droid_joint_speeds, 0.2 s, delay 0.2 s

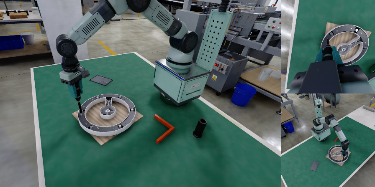R joints 2 52 -4 76 3 52 48, 589 -68 183, 0 -1 -100, -81 -59 0, 29. Camera 659 572 616, -45 -67 -58, -85 52 6

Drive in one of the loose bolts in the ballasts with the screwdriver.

[0.00, 0.02, 0.00, 0.00, 0.00, -0.02, 0.00, 1.00]
